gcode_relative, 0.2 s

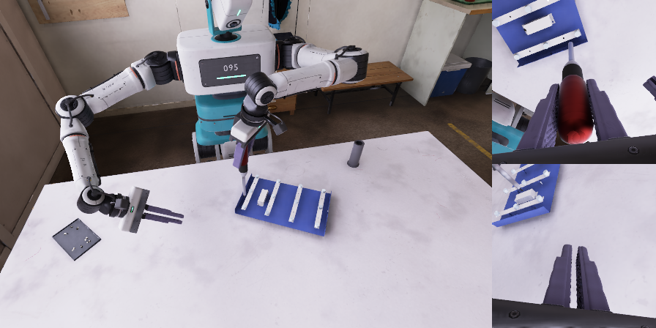R 466 -238 74, -3 80 -59, 72 -39 -57, 7. L 409 -15 240, -17 -20 -97, 76 -65 1, 35. Base. Camera 1037 -87 801, -73 10 -68, 17 98 -4

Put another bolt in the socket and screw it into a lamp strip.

T1 G91 G1 X-7.1 Y-33.7 Z-1.7 A-5.2 B7.8 C-6.9 S8.7
T2 G91 G1 X-9.6 Y5.3 Z-11.3 A0.1 B0.3 C-2.5 S24.5
